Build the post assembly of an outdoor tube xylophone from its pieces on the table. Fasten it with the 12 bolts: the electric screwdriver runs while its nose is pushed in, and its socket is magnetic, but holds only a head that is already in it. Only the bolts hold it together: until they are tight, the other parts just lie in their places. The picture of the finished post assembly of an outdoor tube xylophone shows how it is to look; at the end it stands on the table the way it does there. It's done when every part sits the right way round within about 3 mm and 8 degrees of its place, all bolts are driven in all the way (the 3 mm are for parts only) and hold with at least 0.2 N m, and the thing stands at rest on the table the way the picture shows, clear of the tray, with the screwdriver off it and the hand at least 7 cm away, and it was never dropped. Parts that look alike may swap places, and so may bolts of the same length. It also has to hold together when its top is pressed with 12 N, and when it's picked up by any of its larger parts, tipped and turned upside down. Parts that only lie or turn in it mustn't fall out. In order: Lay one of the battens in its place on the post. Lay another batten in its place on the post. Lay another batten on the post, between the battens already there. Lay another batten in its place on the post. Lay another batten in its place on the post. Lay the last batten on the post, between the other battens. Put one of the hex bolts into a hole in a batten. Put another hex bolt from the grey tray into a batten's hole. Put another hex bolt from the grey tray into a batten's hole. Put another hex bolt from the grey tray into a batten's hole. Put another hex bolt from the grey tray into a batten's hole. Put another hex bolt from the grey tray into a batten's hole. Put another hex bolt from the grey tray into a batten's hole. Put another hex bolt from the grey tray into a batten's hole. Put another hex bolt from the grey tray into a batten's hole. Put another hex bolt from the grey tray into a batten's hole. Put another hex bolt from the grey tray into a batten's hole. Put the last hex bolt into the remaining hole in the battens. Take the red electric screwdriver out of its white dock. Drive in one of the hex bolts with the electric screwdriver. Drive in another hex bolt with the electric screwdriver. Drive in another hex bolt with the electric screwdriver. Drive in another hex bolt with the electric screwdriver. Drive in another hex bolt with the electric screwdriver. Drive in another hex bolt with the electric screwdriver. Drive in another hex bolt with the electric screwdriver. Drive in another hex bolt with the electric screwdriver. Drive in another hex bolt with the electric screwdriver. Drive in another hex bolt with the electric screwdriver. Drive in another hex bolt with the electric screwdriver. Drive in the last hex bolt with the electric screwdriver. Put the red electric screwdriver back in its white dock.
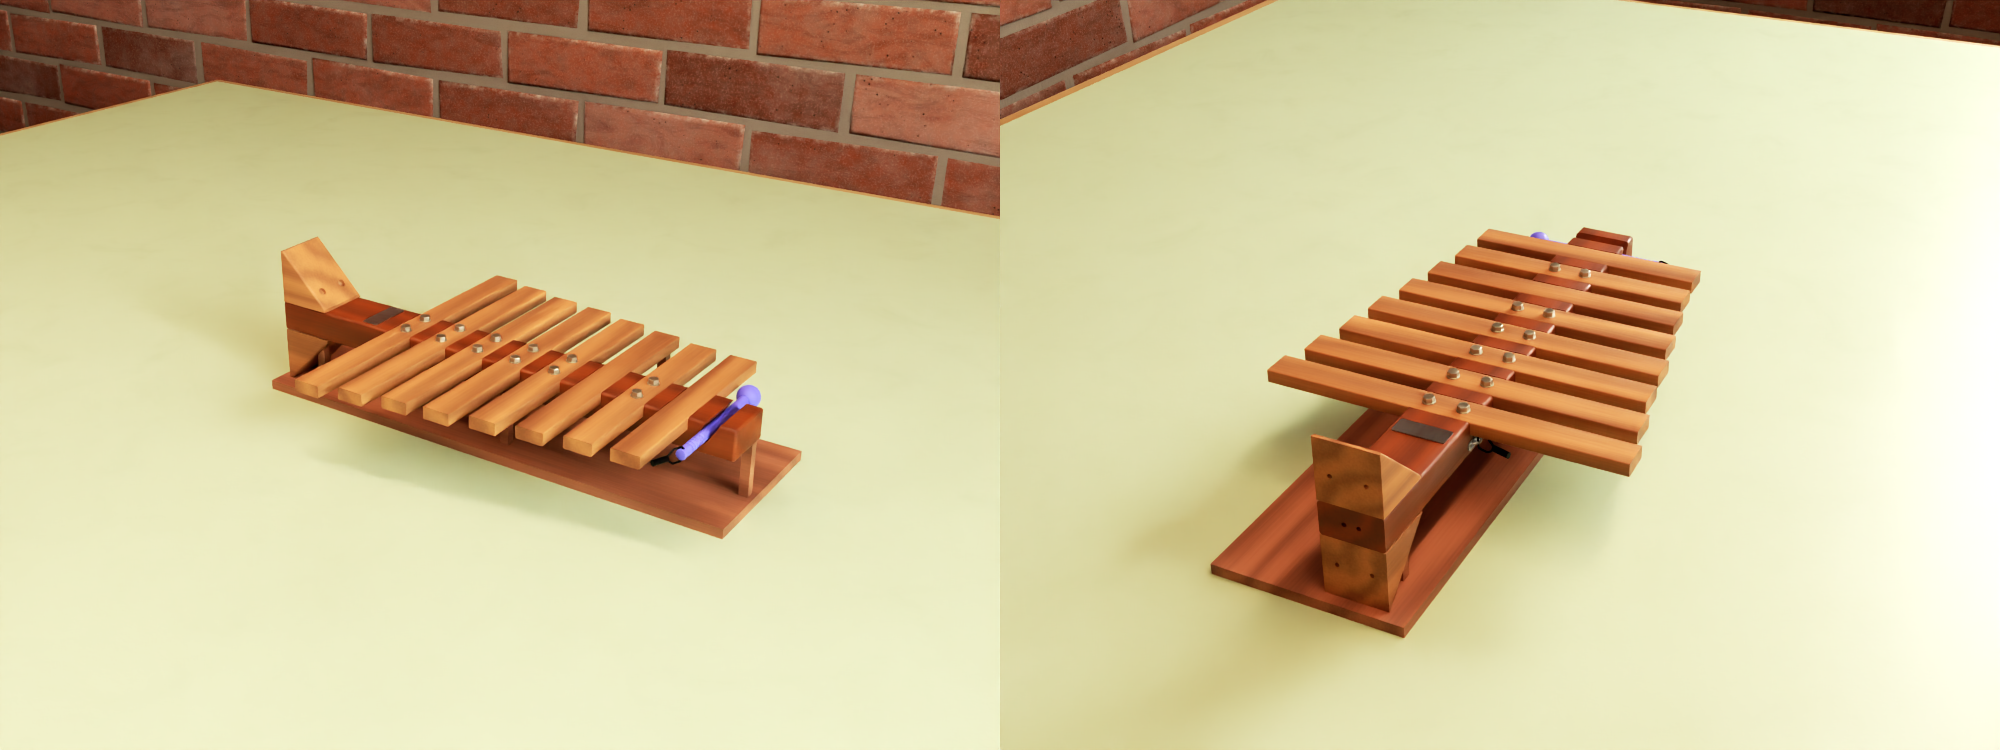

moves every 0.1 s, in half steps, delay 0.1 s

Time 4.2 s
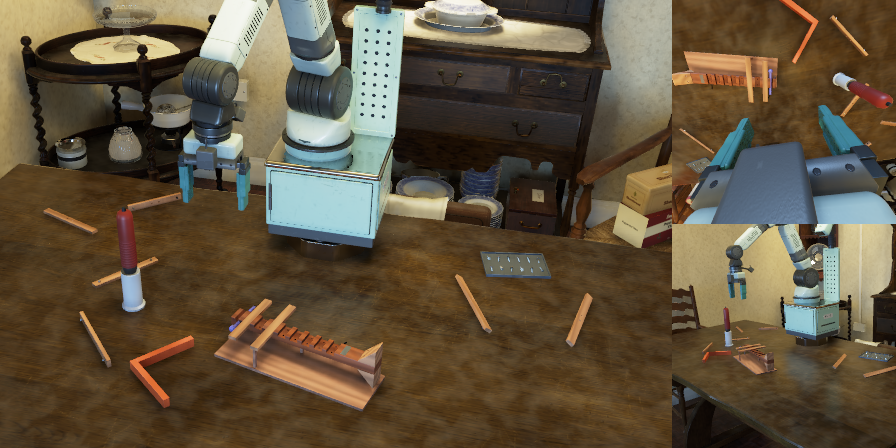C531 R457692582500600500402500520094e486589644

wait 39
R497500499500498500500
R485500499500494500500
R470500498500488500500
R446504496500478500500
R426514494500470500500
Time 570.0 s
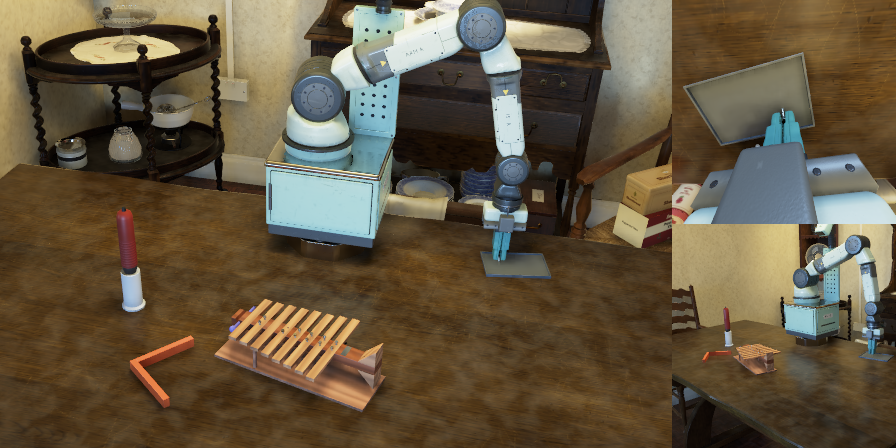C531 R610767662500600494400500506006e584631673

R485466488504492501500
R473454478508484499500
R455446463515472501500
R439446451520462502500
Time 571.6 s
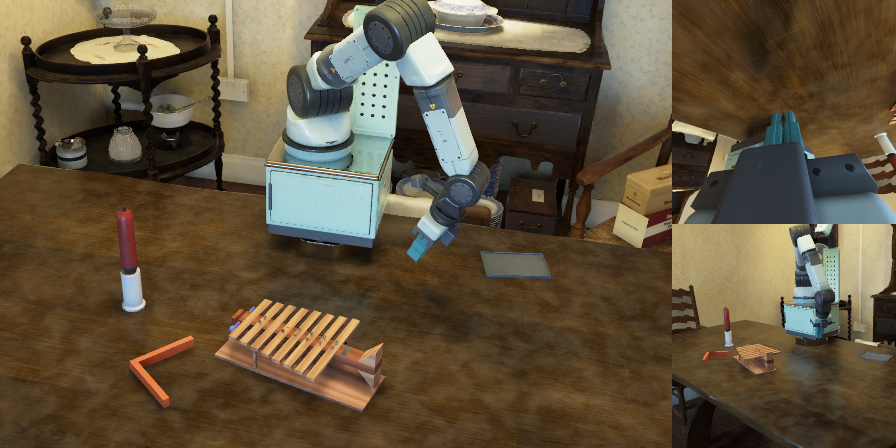C531 R553740619464589528443503418006e537616615

R410490430510456522500
R409492432510456522500
R411494433507456521500
R409492432505456521500
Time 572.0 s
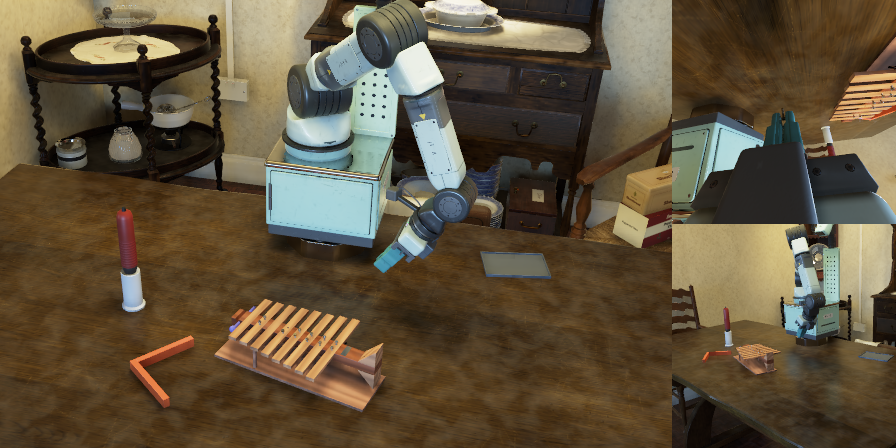C531 R534738604444580520472504404006e534619611

R406492431502454525500
R406496429500450525500e501512491
R405502427499448528500
R410510430497448527500
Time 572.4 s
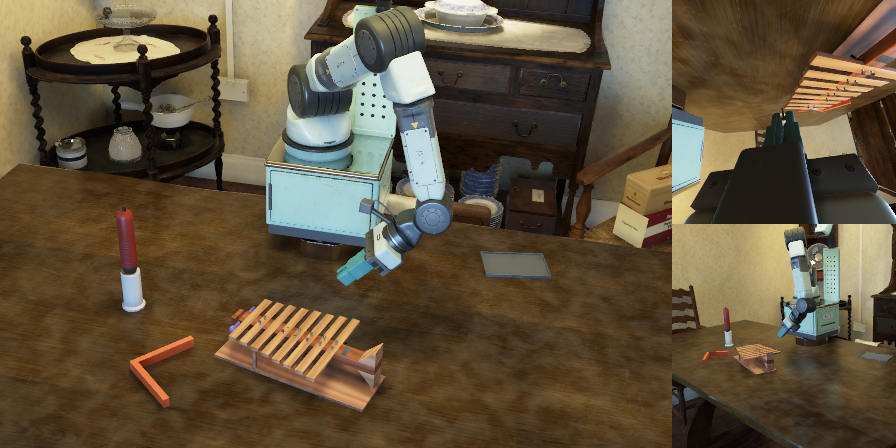C531 R514737589427569499505504400006e533621609

R415514432494450525500
R416520436493452523500
R429524446495462517500
R448530459495476510500
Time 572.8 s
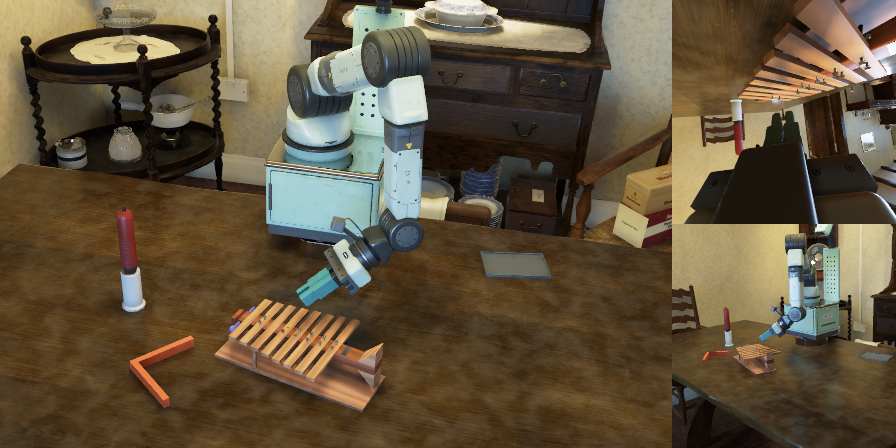C531 R495741575421554471537506407006e536627606

R467526473498488505500
R485520486
R494510496
hold
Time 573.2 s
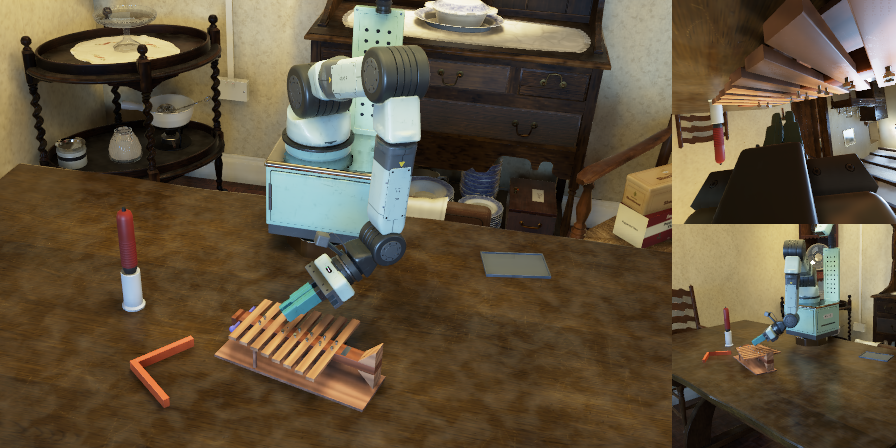C531 R489745570422551465544506411006e536634602

hold
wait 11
R500502500
R500506500
R499510498
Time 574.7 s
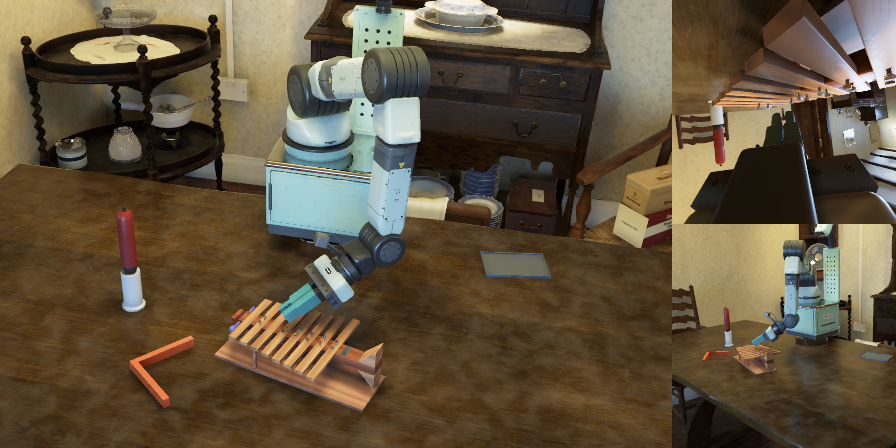C531 R489746570422551465544506411006e536635602

R501510497
R501510497
R502510499
R500506500
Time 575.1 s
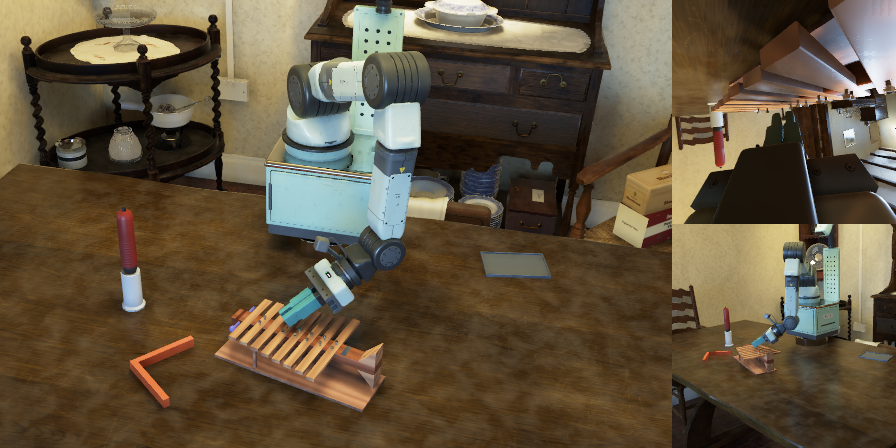C531 R489748570422551465544506411006e537637601

hold
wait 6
R500502500
R501506502
R501506502
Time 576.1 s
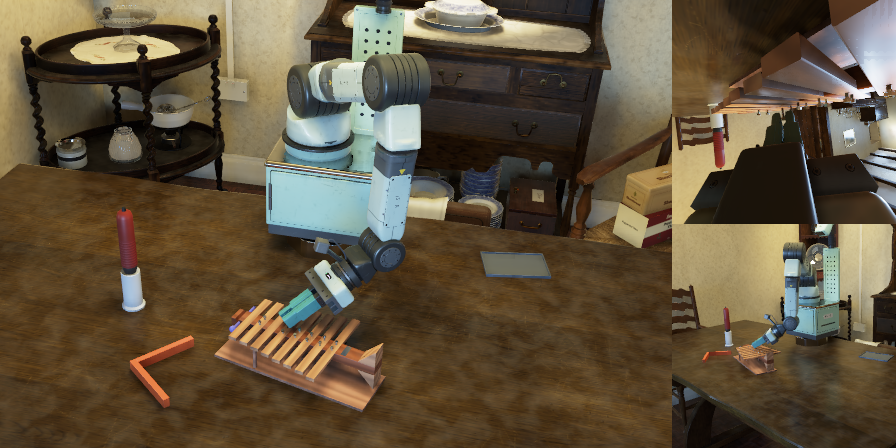C531 R489749570422551465544506411006e537637601

R500504500498498501500
R499502498498494501500
R499502498500488500500
R501502497502488499500
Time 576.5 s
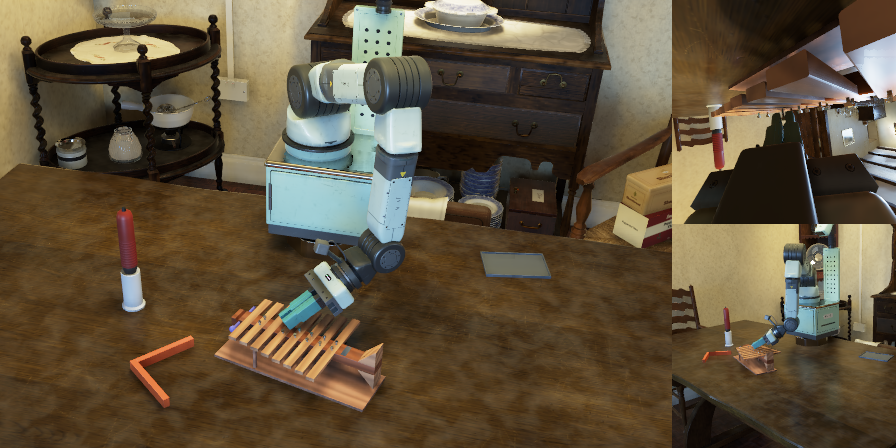C531 R489749570422551463546505411006e537638600

R501502497500492500500
R502502499500498500500
R502502499500504500500
R501502502500510500500
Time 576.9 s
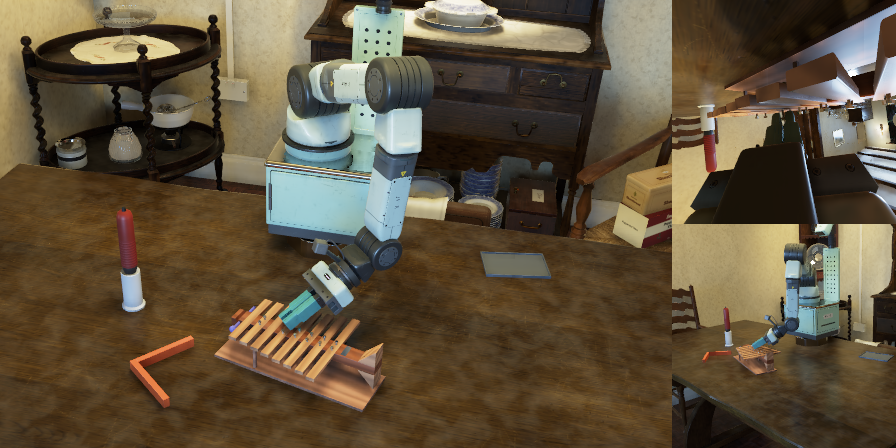C531 R490750570425551458551506414006e538638601

R501502502499512498500
R499502504499514498500
R499502504499516498500
R499502503500514500500
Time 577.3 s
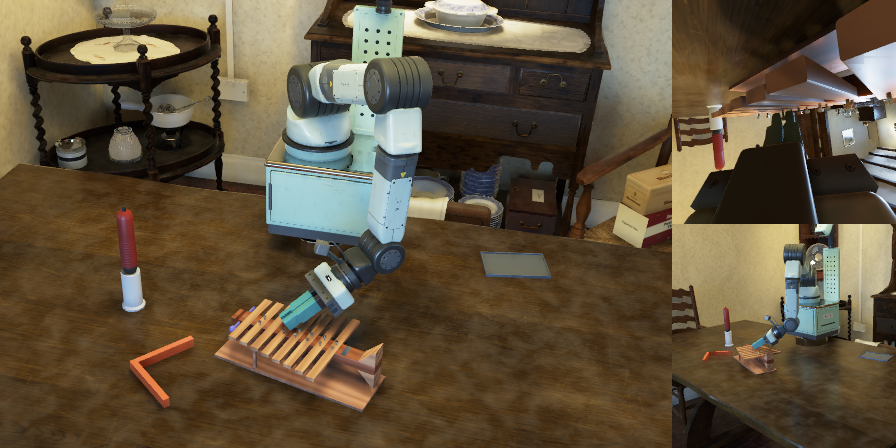C531 R490750570422551465544505410006e537639600

R498502501
hold
R497502499500496500500
R497502499500492500500
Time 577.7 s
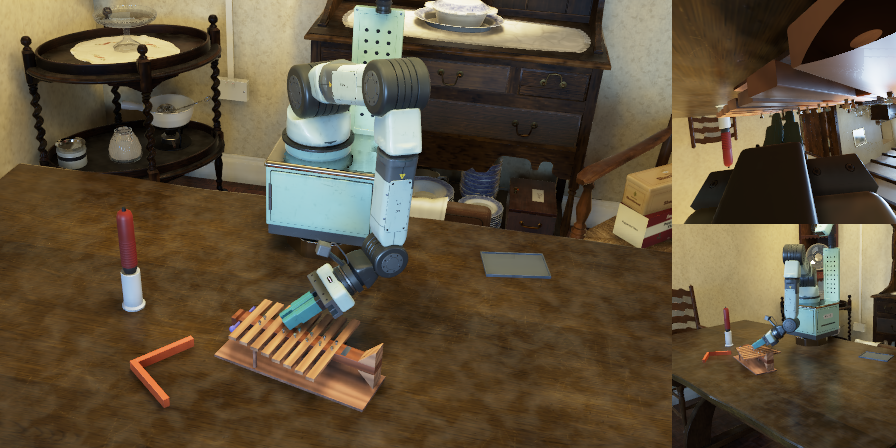C531 R490750571420551469538505408006e537639600

R499502496500488500500
R499500498499488503500
R499500498496490508500
R500500500495500510500
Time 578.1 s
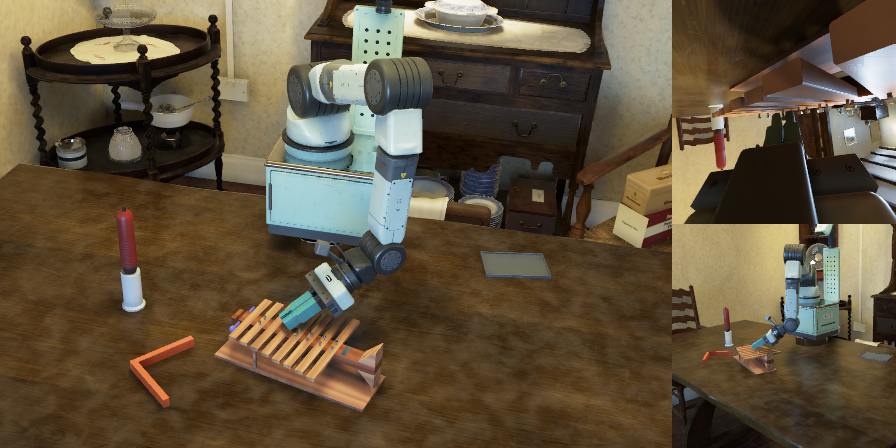C531 R489750570422550464545505411006e538639600

R501500502496508512500
R501500502496506512500
R503498501494498513500
R503498501494496513500
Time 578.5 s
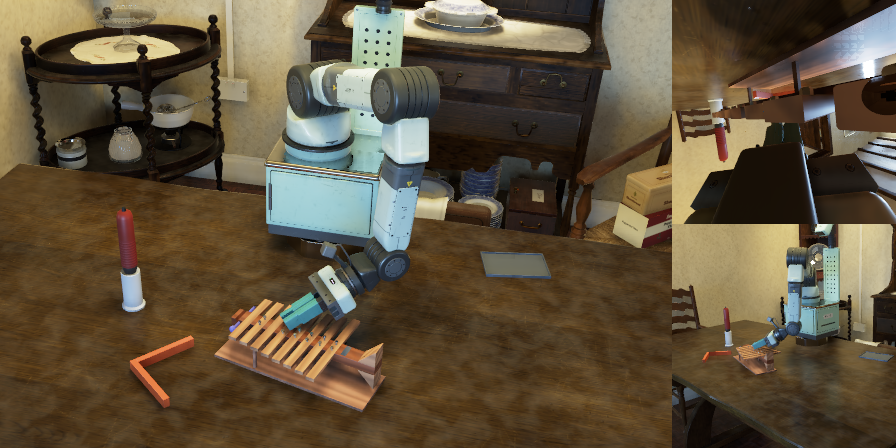C531 R490750570417543463543506410006e542644600

R503500501495498510500
hold
R501502502499500503500
R500502500
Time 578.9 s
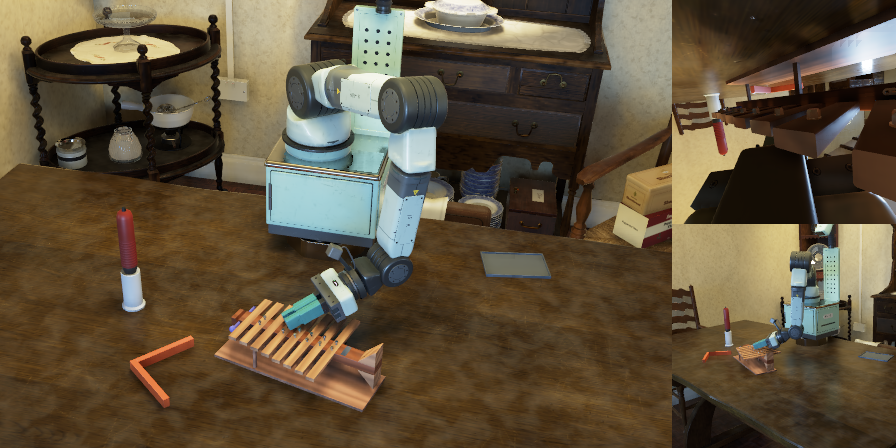C531 R490750571415535461544506410006e545648601

R500504500
R500504500
hold
hold
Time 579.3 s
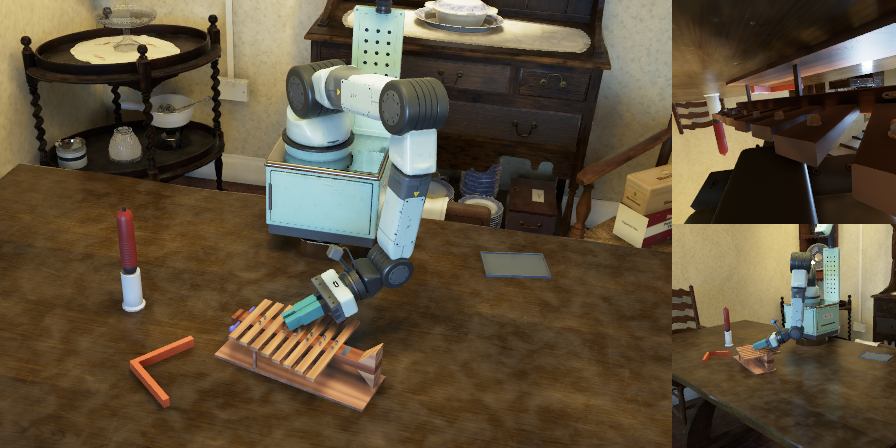C531 R490750571415535460544505410006e545649601

R500504500
hold
hold
Re525504512
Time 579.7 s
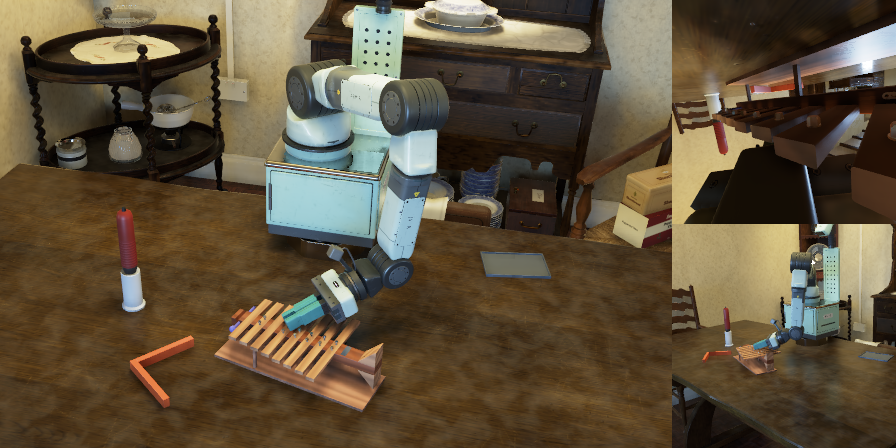C531 R490750571415534460544505410006e546649601

hold
hold
hold
hold
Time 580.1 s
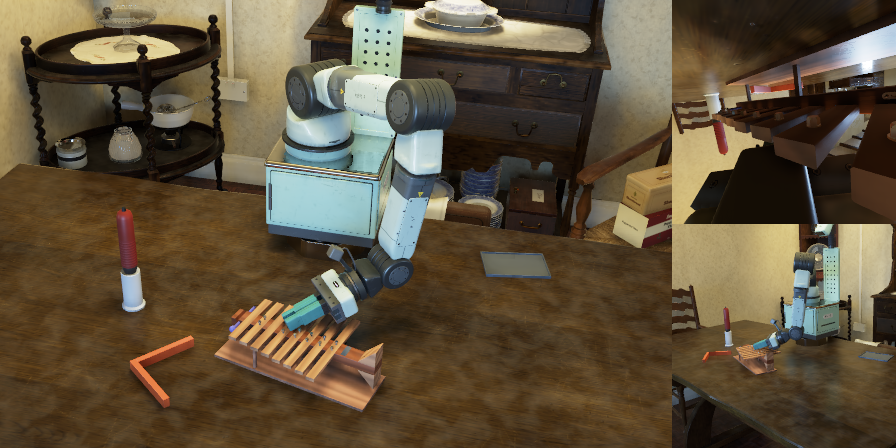C531 R490750571415534460544505410006e549649603

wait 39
R500502500
R500498500
hold
R500498500
R500498500500500500515
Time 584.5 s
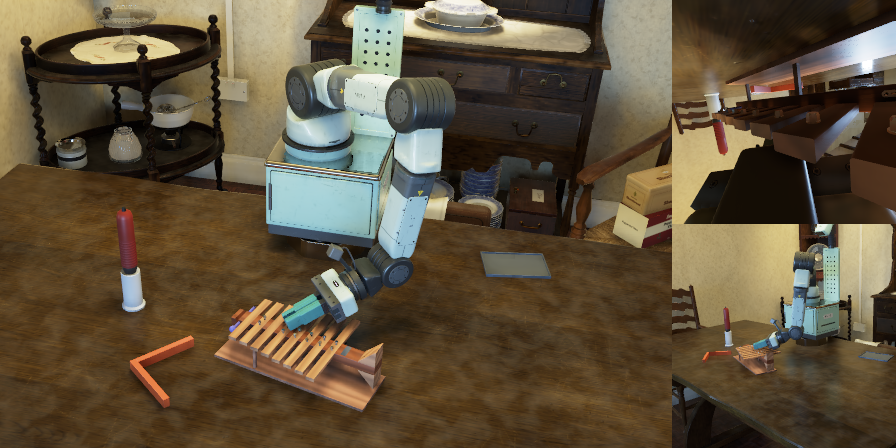C531 R490750571415535460544506410006e549649603

R500500500500500500506
R500500500
hold
hold
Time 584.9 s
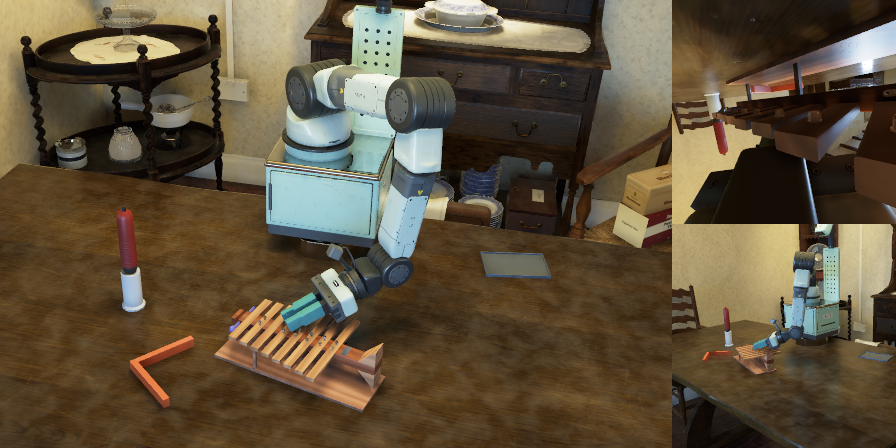C531 R490750571415535461544506410012e549649603

hold
R500498500
R500494500
R498486501500502500500
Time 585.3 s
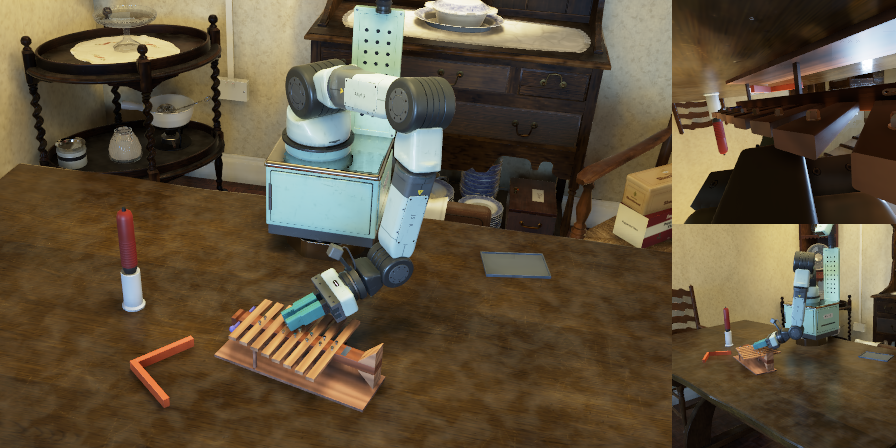C531 R490749571415535460544506410012e549648603

R494474502500502500505
R489458504501508497511
R481442507503518490500
R472434510504530486514
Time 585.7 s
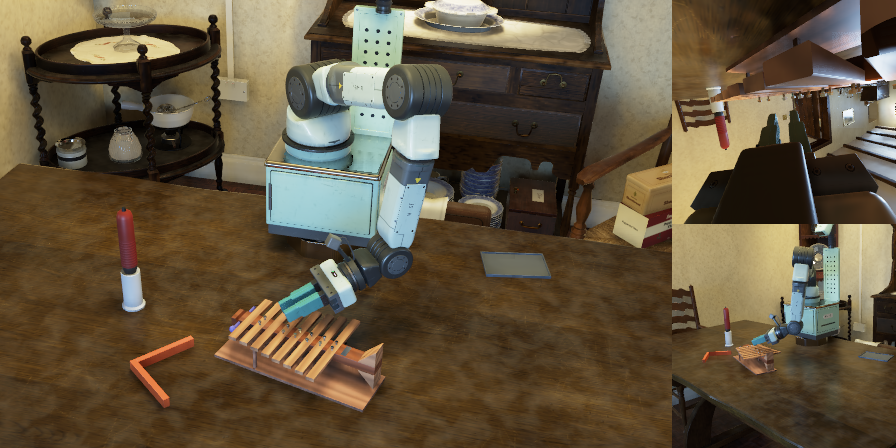C531 R489743571414536464540506409023e547643604

R463436515504540480500
R458442519504548475508
R454446520504552475500
R450450521502554474508
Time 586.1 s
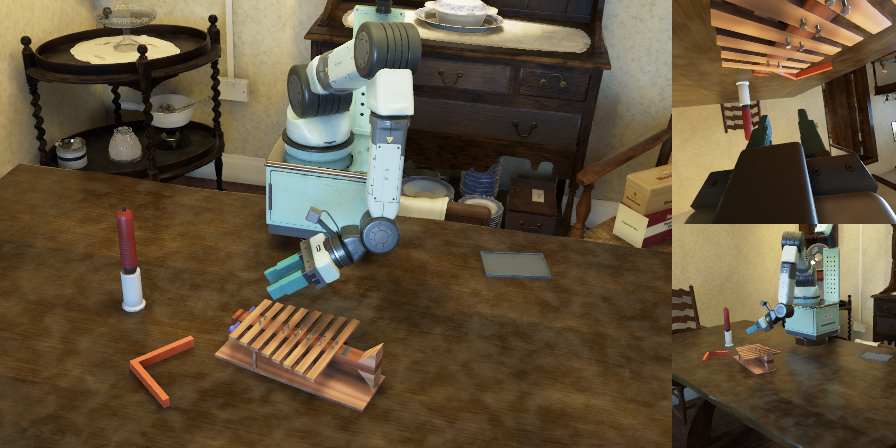C531 R481729574414551491512504401039e532625606

R446454521497554473500
R441456525495554474508
R440458527493552475500
R438458528491554475508
